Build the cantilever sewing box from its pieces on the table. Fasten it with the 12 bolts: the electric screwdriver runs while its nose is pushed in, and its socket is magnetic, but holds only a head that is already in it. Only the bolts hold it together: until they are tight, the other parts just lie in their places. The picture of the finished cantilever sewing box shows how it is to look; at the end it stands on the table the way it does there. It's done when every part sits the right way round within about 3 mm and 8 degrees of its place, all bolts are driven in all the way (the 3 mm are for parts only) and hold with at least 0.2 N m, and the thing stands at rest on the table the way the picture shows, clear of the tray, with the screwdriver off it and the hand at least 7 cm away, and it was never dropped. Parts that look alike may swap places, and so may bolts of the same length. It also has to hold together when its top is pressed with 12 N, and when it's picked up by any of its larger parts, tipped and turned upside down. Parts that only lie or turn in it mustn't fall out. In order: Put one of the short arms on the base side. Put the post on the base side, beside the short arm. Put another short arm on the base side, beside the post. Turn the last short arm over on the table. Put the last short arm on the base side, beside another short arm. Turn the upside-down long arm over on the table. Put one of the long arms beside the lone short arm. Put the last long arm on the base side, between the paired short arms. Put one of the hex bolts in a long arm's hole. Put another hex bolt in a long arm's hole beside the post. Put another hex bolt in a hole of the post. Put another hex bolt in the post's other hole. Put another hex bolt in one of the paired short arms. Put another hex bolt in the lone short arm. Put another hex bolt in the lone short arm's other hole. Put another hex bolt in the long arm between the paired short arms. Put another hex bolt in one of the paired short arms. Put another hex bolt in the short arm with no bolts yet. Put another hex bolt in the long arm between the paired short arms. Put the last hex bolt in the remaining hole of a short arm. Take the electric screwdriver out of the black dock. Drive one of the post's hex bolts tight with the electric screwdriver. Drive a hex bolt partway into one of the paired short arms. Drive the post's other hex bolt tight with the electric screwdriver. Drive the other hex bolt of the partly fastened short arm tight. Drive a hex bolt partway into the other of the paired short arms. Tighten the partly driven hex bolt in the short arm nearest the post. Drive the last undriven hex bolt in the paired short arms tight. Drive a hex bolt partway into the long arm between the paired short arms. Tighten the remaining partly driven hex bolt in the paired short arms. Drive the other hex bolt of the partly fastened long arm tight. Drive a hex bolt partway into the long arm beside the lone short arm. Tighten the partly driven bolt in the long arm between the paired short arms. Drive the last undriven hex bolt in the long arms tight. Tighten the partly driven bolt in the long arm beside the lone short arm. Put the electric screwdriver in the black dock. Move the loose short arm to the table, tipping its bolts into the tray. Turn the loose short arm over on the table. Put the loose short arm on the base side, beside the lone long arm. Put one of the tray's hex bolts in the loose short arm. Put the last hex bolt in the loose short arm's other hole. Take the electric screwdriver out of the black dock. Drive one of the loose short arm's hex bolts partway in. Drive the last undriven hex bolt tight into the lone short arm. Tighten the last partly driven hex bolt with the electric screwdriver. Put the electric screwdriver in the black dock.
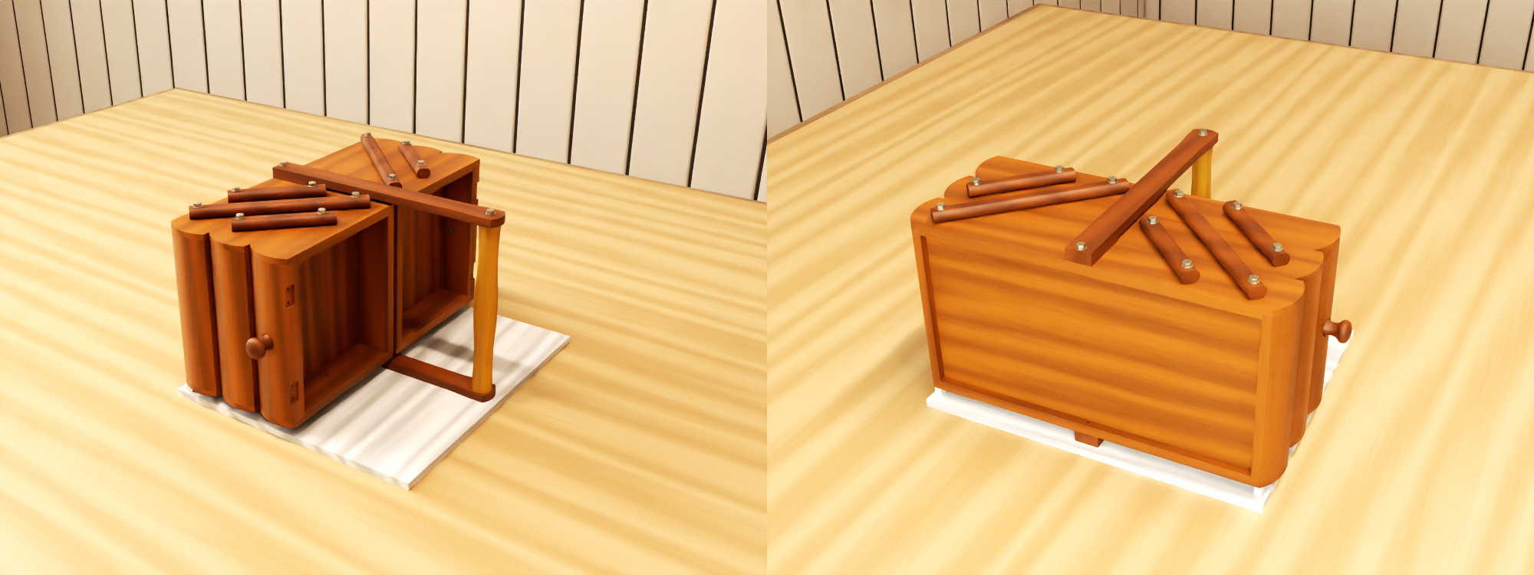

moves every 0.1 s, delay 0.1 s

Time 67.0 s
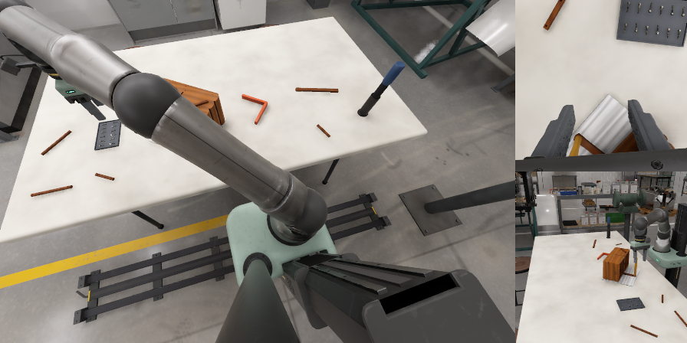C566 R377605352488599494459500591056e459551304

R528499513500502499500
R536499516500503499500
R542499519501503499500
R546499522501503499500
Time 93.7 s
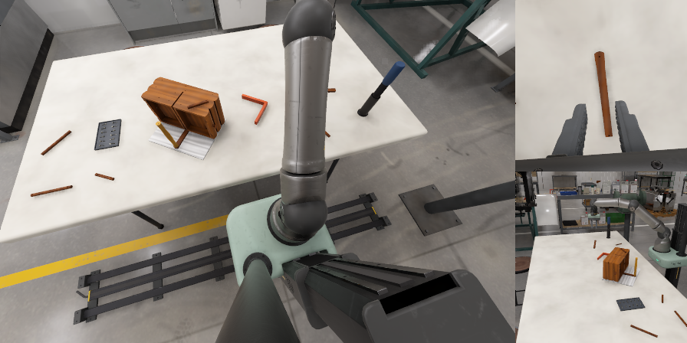C566 R558610433500600499502501600029e527549349

R535526501500499500500
R536529501
R534531500
R532533500501499500500
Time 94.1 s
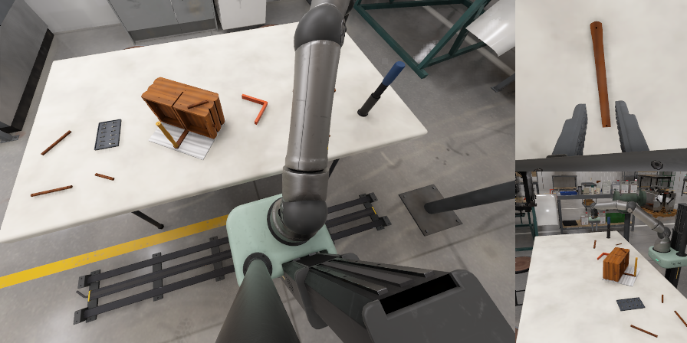C566 R573623434500600499501501600029e535555353

R530534500
R527535500
R521536500
R515534500500499500500
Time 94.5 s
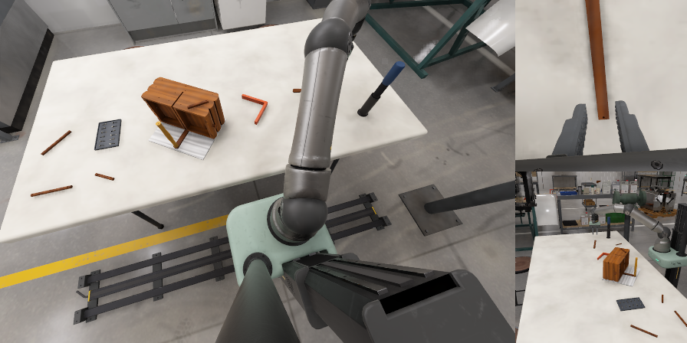C566 R584636434500600499500501600029e541562357

R511531500
R507528501
R504523500
R502520500
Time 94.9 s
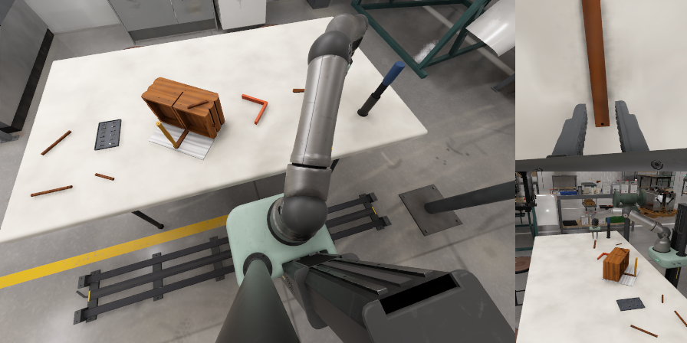C566 R588649434500600499499501600029e544568359

R501515500
R500511500
R500506500
hold
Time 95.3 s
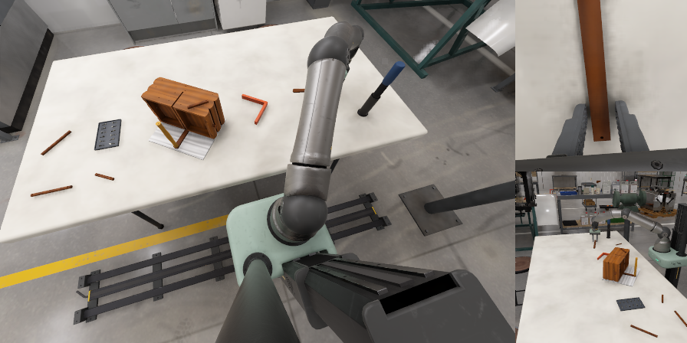C566 R589655434500600499499501600029e544570360

hold
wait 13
R500501500500500500497
hold
R500500500500500500497
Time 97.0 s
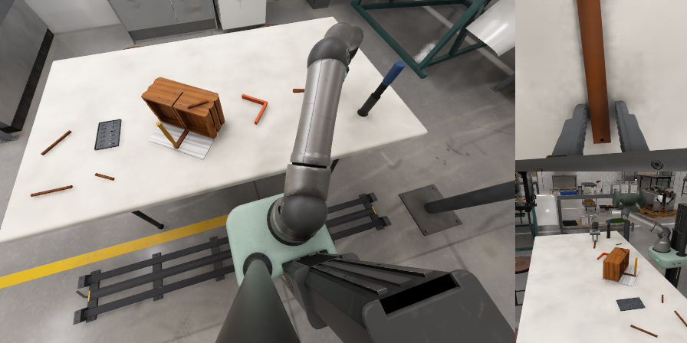C566 R589656434500600500499500600026e544570360

hold
R500500500500500500497
hold
R500500500500500500497
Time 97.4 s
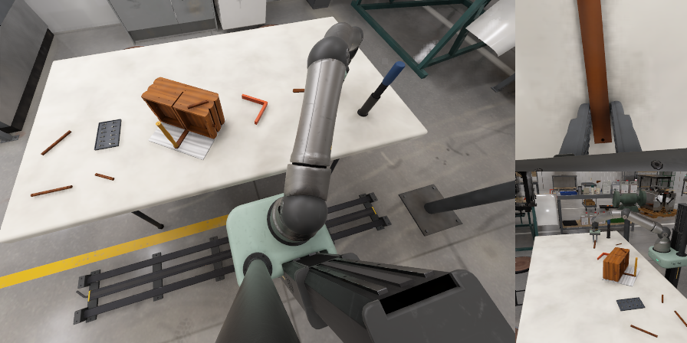C566 R589656434500600500499500600020e544570360

hold
R500500500500500500497
hold
R500500500500500500497
R500500500500500500497
R500500500500500500497
R500500500500500500497
R500500500500500500497
R500500500500500500497
R500500500500500500497
R500500500500500500497
R500500500500500500497
R500500500500500500497
R500500500500500500497
hold
R500500500500500500497
R500500500500500500497
R500500500500500500497
R500500500500500500497
R500500500500500500497
R500500500500500500497
R500500500500500500497
hold
R500500500500500500497
R500500500500500500497
R500500500500500500497
R500500500500500500497
R500498500
R500491500500500500497
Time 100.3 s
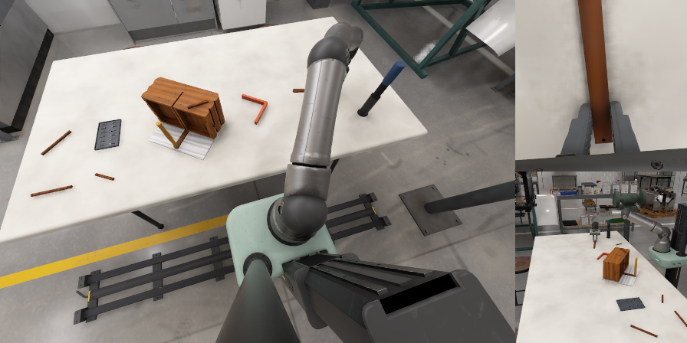C566 R589655434500600500499500600018e544570360

R499483500500500500497
R497477499500500500497
R492473497500498500497
R484468494500496500497
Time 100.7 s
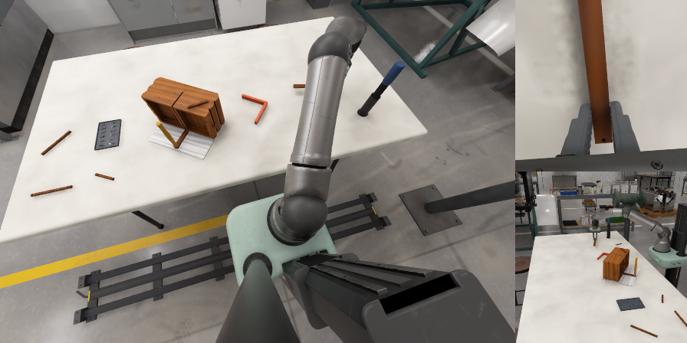C566 R587646433500600500498500600018e543564358

R475466492499495500500
R467468490499493500500
R462471489500491500500
R458472489500491500500
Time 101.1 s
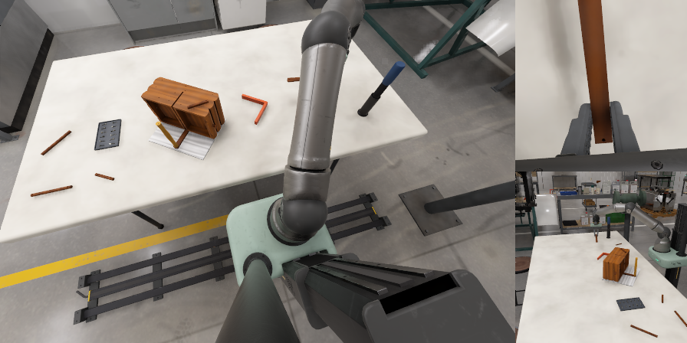C566 R571630428500600500486500599018e534551351

R457476489499491500500
R456479489499491501500
R456481488500490501500
R456483487500490500500e477480480
